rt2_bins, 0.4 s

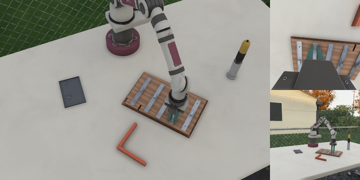R 496 10 33, 0 -1 -100, -82 -58 0, 11. Camera 942 -367 1071, -51 23 -83, 42 91 0

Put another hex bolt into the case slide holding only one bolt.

0 127 126 138 129 128 128 200
